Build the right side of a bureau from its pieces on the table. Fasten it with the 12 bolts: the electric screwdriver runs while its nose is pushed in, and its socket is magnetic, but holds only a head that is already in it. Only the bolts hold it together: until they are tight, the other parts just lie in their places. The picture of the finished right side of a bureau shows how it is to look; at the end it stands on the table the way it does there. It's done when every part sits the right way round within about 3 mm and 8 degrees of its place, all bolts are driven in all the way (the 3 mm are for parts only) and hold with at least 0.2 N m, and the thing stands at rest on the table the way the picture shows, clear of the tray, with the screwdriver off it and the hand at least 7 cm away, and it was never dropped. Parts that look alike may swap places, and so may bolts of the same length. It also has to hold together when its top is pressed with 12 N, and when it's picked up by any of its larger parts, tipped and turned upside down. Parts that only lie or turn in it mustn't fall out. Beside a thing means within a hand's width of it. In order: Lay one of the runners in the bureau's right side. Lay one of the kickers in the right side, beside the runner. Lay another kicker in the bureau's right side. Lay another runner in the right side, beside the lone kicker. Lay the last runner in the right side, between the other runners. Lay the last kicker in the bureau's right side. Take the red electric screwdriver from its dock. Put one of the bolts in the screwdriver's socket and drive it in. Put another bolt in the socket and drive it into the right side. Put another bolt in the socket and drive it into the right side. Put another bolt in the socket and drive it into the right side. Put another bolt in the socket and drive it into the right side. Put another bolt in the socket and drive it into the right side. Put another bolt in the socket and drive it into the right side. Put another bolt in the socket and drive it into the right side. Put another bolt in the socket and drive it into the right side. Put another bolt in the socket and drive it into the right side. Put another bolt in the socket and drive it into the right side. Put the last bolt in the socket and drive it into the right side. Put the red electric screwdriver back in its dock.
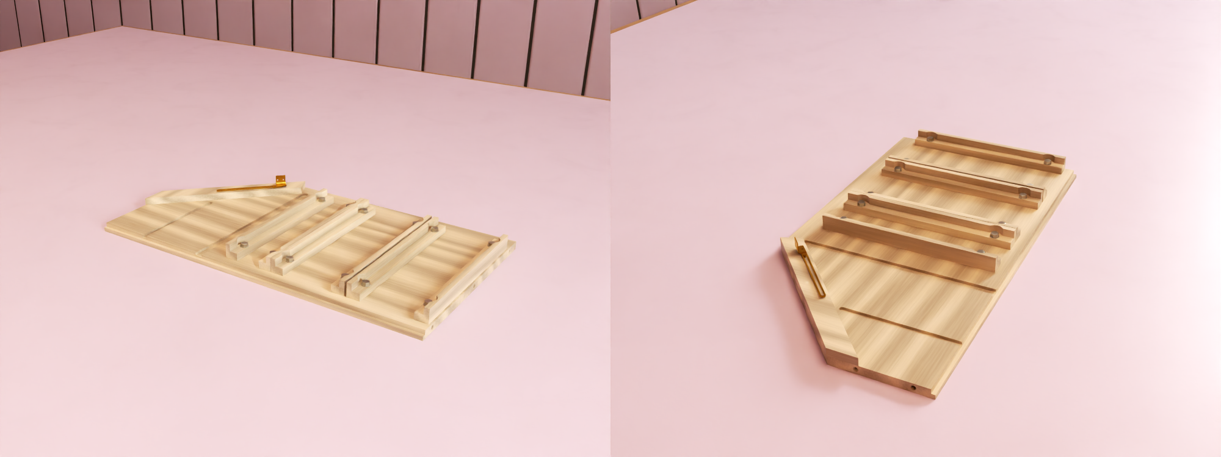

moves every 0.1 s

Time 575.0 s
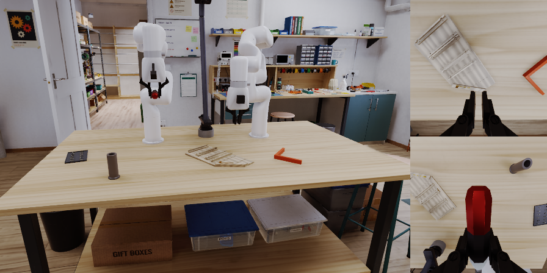C517 R442541542500600500401500483028e427485648 L538571549500600500598500519011e569480646

L540475503500476500500
L543475511501476500500
L541476516501477499500
L542476517500476499500
L542477517501476500500e484510521
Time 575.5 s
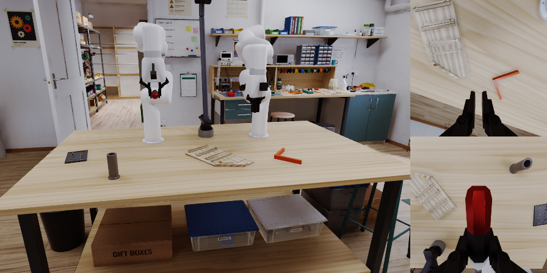C517 R442541542500600500401500483028e427485648 L560558556500600500580500560011e561484661

L543476516501476500500
L543476516501476500500
L544474518501476499500e487508507
L542475518501477499500
L539477515501479499500
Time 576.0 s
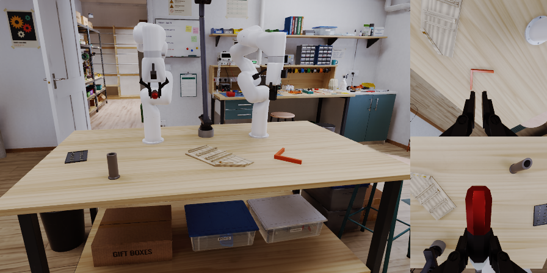C517 R442541542500600500401500483028e427485648 L583545564500600500547500588011e554489667

L531483512501484500500
L521488508501489500500e495501496
L511494505
L504498501500498499500
hold
